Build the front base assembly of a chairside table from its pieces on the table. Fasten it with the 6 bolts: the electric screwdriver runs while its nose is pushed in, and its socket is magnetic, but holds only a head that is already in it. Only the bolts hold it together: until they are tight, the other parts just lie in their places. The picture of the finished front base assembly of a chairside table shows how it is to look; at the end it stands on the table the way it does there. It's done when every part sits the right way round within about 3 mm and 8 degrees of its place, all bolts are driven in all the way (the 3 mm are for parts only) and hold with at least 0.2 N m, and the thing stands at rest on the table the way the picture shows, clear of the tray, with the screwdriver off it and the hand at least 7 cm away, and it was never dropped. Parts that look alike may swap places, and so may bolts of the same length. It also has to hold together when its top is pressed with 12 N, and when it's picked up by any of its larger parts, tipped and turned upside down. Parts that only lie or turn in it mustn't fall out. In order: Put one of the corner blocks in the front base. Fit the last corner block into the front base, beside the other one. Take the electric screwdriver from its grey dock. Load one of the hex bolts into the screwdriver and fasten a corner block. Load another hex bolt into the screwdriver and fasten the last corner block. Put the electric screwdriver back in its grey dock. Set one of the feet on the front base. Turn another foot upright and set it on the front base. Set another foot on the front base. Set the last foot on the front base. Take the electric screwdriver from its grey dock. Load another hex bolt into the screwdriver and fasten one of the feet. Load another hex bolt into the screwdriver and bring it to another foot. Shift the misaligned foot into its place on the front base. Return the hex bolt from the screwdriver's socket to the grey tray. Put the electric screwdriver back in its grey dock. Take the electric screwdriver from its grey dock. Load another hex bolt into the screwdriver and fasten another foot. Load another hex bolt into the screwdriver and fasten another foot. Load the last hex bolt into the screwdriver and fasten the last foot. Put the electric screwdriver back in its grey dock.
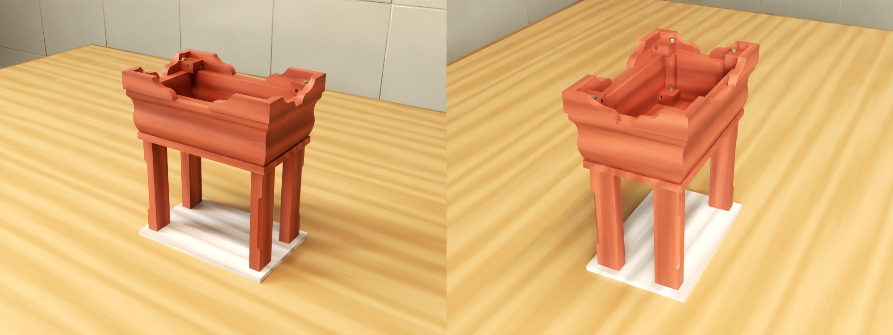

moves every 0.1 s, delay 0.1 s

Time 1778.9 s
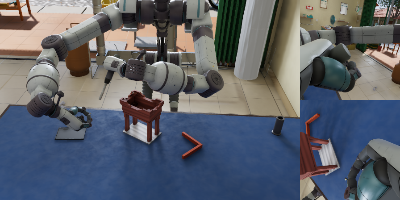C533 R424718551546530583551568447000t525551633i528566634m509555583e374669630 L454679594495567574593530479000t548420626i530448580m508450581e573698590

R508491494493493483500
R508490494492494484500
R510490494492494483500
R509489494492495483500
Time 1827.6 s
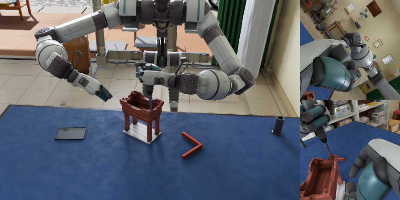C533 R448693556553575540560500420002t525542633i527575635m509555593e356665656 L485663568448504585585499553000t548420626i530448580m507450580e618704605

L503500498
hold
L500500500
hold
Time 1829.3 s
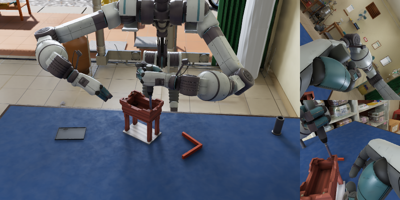C533 R448693556553575540560500420002t525542633i527575635m509555593e356665656 L486663567447502585585500553000t548420626i530448580m508450581e618705605

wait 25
Lt496491494
hold
hold
hold
hold
hold
hold
hold
hold
hold
hold
Lm501497496
hold
hold
hold
Lm500498495
hold
hold
Lm499498495
hold
hold
hold
Lt496492493
hold
hold
hold
hold
Lt496492495
Lm500497496
hold
L501501500501501501500
L501502499
L500503499501500501500
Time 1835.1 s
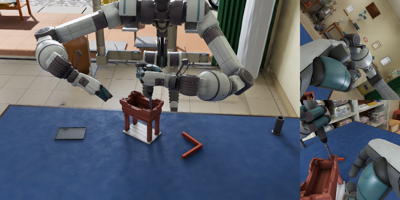C533 R448693556553575540560500420002t525542633i527575635m509555593e356665656 L486663567448501585585500552000t548420626i530448580m507450581e617705606

L500503500
L500504500
hold
L500504500m501498495
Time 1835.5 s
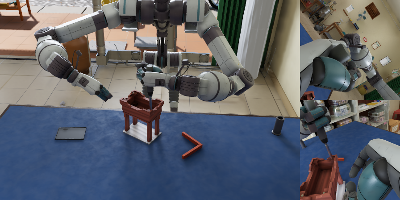C533 R448693556553575540560500420002t525542633i527575635m509555593e356665656 L486664567447501585585501553000t548420626i530448580m507450581e617705606

hold
L500503499502500501500
L500503499m500498495
hold
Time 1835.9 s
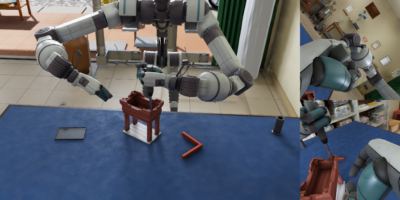C533 R448693556553575540560500420002t525542633i527575635m509555593e356665656 L486664567447501585585501553000t548420626i530448580m508450580e617705606

hold
hold
hold
Li501494491m499498495
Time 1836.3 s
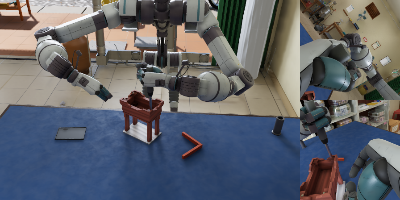C533 R448693556553575540560500420002t525542633i527575635m509555593e356665656 L486664567447501585585501553000t548420626i530448580m508450580e617705606

hold
hold
hold
hold
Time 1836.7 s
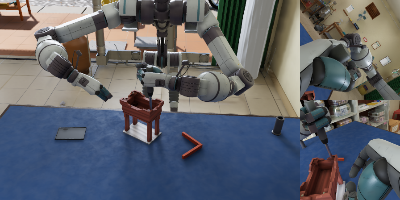C533 R448693556553575540560500420002t525542633i527575635m509555593e356665656 L486664567447501585585500553000t548420626i530448580m507450580e617705606

hold
Li501495490
L500503500
hold
